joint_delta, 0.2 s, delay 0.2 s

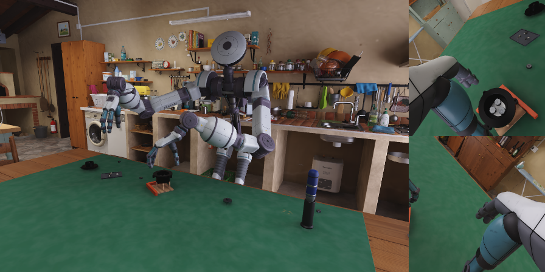R joints 78 47 -35 91 64 -79 1, 827 -334 306, 0 -1 -100, 91 42 0, 116, tips 21 -10 153, 34 126 154, 9 127 154. L joints 67 18 -43 95 42 -77 4, 768 -45 145, 0 -1 -100, -73 69 0, 109, tips 21 6 154, 33 -121 156, 9 -126 155. Torso joints 480. Base. Camera 1669 665 531, -86 -46 -21, -48 88 2

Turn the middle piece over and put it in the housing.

R500500500500500500500501t500499499i500500500m500500500 L469556532516506516498471t500483500i501512499m500518500 B500500500
